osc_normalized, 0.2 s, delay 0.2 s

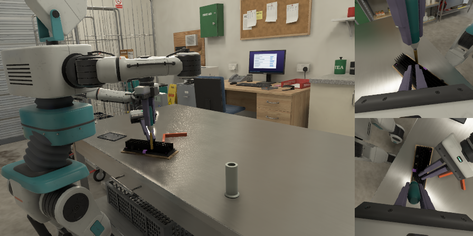R 371 -169 162, 0 0 -100, 98 18 0, 30. L 405 -136 68, -39 -66 -64, -86 50 0, 12. Base. Camera -490 -983 472, 77 59 -25, 59 -80 -6

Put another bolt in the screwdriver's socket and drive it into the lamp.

[-0.004, 0.008, -0.004, 0.000, 0.000, 0.000, 1.00, 0.000, 0.000, 0.000, 0.000, 0.000, 0.000, 0.82, 0.000, 0.000, 0.000]
